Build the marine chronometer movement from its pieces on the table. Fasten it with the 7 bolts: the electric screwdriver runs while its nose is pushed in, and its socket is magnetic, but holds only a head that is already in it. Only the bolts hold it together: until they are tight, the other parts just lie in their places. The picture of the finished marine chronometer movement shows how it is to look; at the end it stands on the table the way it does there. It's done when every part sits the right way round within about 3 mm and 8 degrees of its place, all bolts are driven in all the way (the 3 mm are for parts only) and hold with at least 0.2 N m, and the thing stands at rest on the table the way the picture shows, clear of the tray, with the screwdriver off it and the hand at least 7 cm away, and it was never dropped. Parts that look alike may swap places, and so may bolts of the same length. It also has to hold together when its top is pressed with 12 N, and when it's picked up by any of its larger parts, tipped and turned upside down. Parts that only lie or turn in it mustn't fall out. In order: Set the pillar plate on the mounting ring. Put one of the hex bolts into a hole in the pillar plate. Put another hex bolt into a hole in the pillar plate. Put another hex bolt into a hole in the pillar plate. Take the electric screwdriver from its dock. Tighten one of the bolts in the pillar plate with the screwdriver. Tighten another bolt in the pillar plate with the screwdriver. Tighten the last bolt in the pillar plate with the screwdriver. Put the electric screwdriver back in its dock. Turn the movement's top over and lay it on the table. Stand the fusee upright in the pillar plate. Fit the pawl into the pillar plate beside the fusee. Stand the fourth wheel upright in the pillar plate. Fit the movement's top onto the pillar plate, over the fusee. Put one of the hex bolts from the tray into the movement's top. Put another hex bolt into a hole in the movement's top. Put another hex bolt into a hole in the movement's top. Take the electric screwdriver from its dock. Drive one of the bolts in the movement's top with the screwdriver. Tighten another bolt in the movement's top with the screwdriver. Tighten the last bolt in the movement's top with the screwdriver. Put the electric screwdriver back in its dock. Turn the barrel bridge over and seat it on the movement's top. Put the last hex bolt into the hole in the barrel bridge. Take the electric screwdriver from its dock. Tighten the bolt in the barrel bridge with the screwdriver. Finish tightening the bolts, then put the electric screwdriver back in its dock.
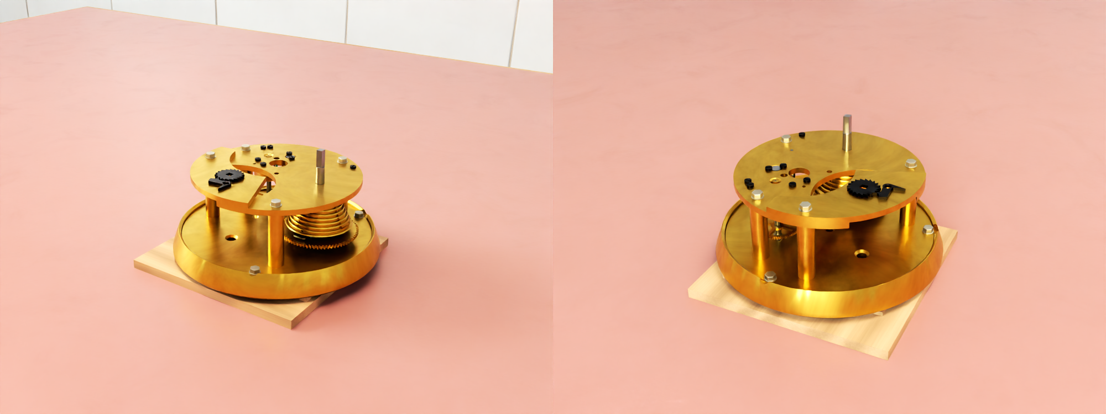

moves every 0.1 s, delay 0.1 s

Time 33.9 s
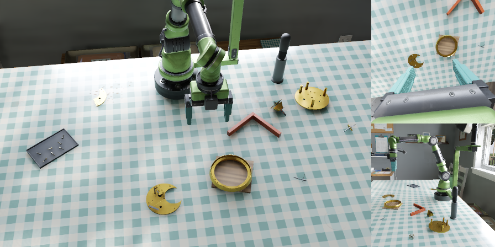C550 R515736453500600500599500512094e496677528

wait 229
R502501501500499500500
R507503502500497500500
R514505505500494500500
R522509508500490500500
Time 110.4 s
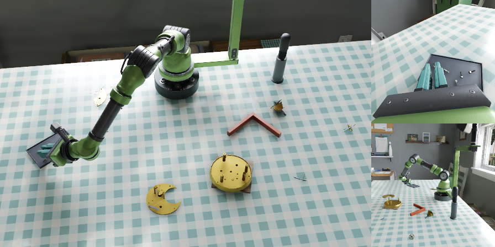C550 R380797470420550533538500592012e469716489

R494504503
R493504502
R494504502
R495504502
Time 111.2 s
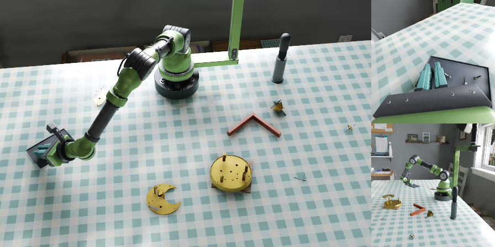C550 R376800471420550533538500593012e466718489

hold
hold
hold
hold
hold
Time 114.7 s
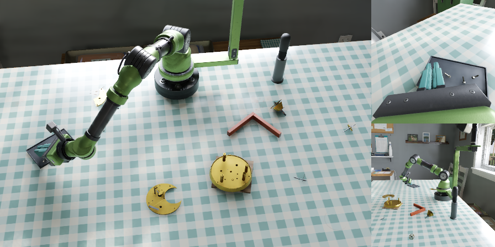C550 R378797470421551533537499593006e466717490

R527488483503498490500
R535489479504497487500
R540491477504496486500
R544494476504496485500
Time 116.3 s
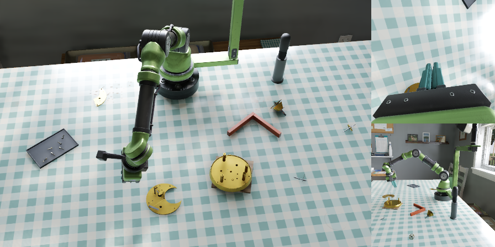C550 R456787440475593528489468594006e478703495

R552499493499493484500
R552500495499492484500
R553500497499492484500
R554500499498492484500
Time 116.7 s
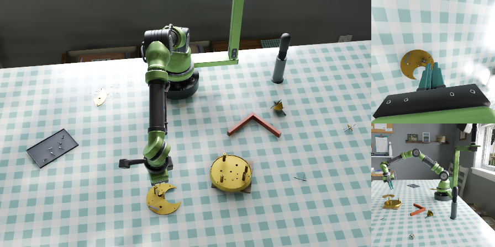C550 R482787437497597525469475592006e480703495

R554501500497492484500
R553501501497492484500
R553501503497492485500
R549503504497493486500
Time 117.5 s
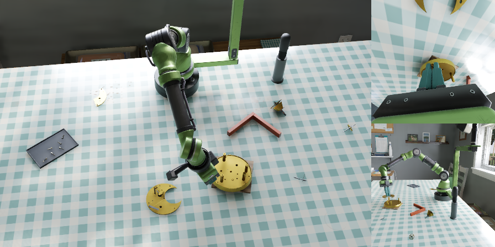C550 R520791439529594520446498584006e482703494

R507511502
R502507501
hold
hold
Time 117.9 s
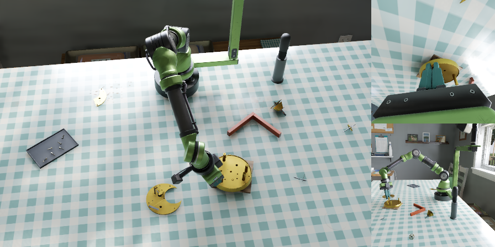C550 R523795440531593520445500584006e482705493

R500500500
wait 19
R500501500
R499501500
R499501501
R500502501
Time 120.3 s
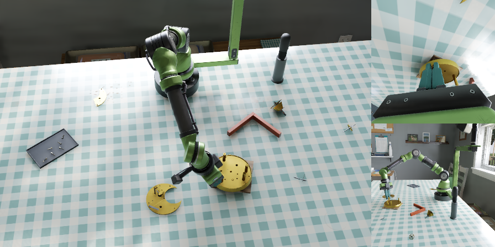C550 R523795440531593520445500584006e482705493

R500502500
R499502500500501500500
hold
R499502500
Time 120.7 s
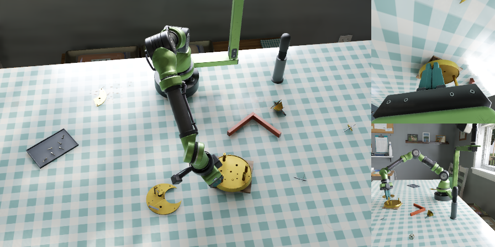C550 R522795440531593520446500584006e481705493

R500503500
hold
R501501500
hold
hold
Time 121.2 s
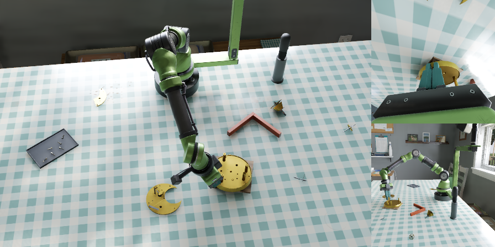C550 R522796440531593520446500584006e482705493

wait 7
R501501500
hold
hold
R501501500
R501502500
hold
R501502500
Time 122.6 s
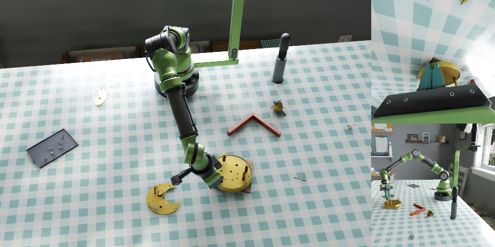C550 R522797440531593520446500584006e482706493

hold
hold
R501500501500500500515
R501500501500500500505
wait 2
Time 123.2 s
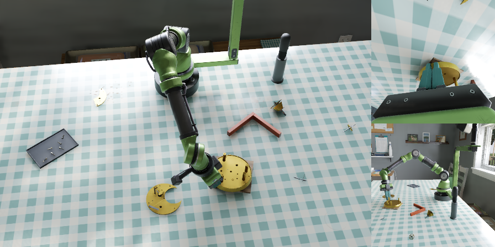C550 R522797440530593520446500584006e482706493

hold
hold
hold
R499499499
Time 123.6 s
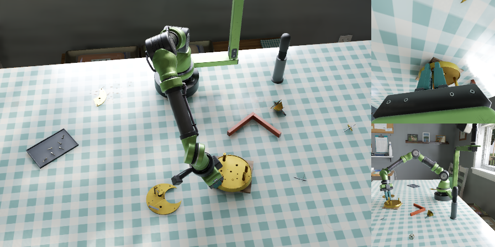C550 R523797440531593520446500584011e482706493

R498497499
R497494499
R497491498
R497489497
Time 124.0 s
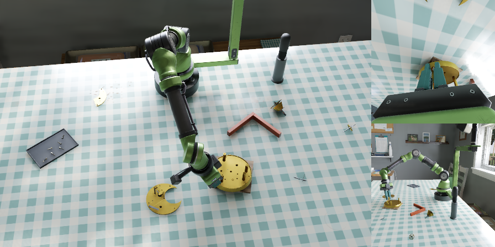C550 R522795440531593520446500584011e481705493

R497490498
R497492498
R498494498
R499497499
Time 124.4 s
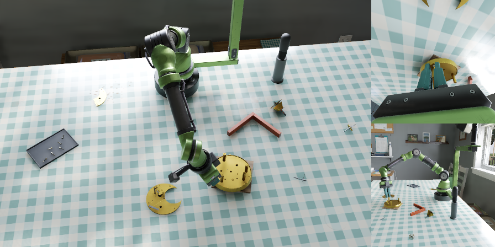C550 R521791439531593520446500584011e481704494

hold
R500500500
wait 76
R498499500499500500500
R492499499498499501500
R484498498496499503521
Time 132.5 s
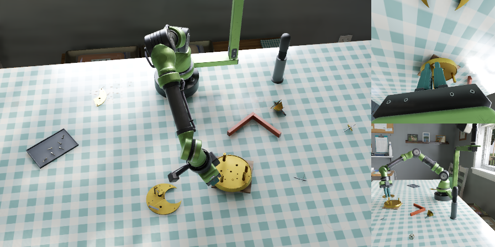C550 R520791439531593520446500584011e481703494

R475498497494499505500
R465498497492498506500
R456498496490497508500
R452498497489497509500
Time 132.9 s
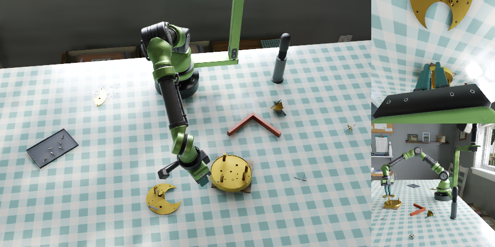C550 R507790437523597510443505582029e477698500

R451499498489497510500
R449500500489497510500
R449500501489497510500
R449500502489497510500
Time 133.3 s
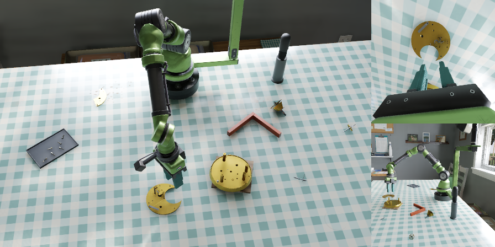C550 R488790437510599496439509579032e474693505

R449501504489496510500
R449501505489496510500
R449501507489497510500
R449501509489498511500
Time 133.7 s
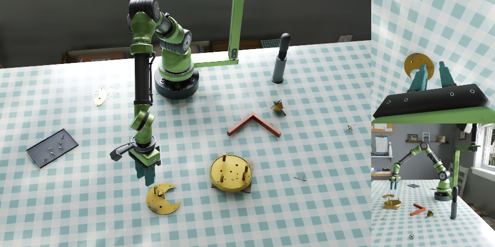C550 R466790438496598479433513573032e470688513

R450501511490497511500
R450502512490497511500
R450502513490498511500
R451503514490498511500
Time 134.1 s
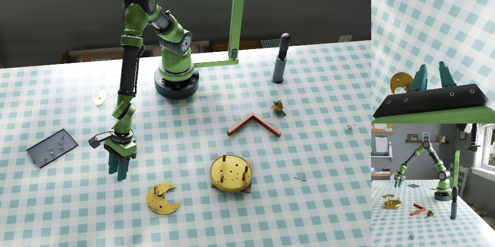C550 R443791442482591464428513568032e467685519

R452503516490497511500
R454503518491497511500
R455503519491498511500
R455502519490498511500e499508488
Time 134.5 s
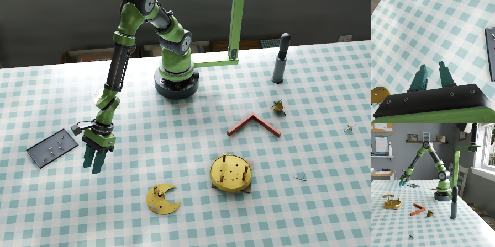C550 R422792449470581450423511563032e466685519

R455502521490498512500
R456503523491498512500e483512492
R459504524491498512500
R462505524491499511500
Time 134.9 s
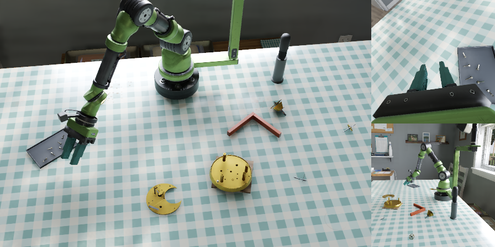C550 R403794459459567438420506560032e463689515

R467505521492499510500
R474504516494499508500
R482504512496499506500
R489502507
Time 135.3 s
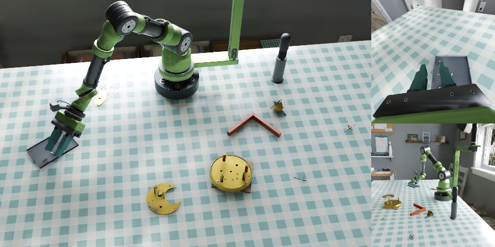C550 R389796468452553430418501558032e452696513

R495501503499500501500
hold
hold
hold
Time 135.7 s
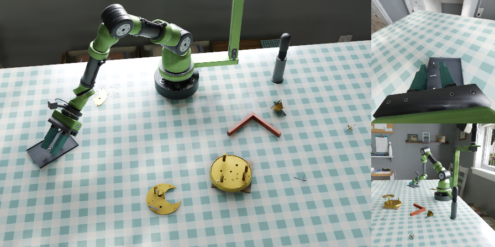C550 R386796470451550429418500557032e450698514

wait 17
R500500499500500500480
R499501499
R499501499500501500500
R499501498
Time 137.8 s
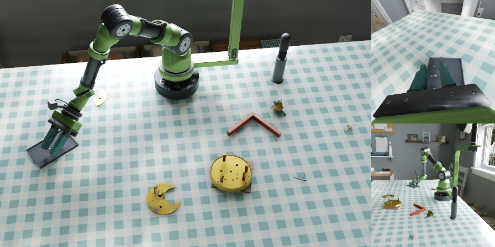C550 R385797469450550429418500557029e450699513

R499501498500501500500
R498502498500501500500
R498502497
R498502497500501501500
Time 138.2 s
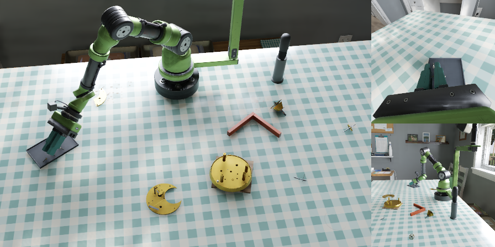C550 R385797468449550430419500559012e450700512

R497503496
R496504495500501500500
R496504495
R496504495
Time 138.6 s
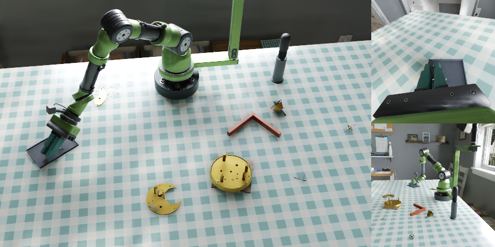C550 R384799466448550431420500560012e449701511

R497504496
R498503497e496502501
R498502498
hold
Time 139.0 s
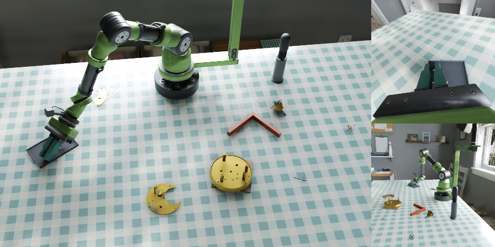C550 R382800465448550431420500560012e448703510

R500502499500500500488
hold
hold
hold
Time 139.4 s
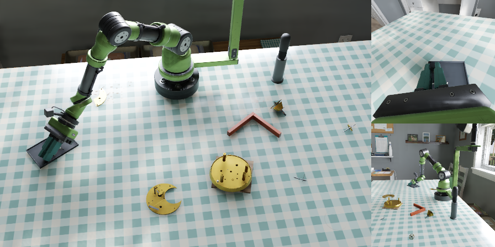C550 R382800465448549430420500560006e448703510

hold
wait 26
R501501501
R501498500501500499500
R503494499500500498500
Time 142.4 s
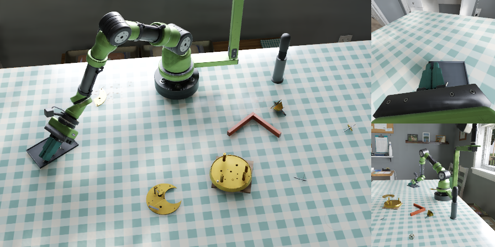C550 R382800465448550431420500560006e448703510

R508489496499501497500
R515486493498503494500
R523483489497505490500
R529483487497506487500
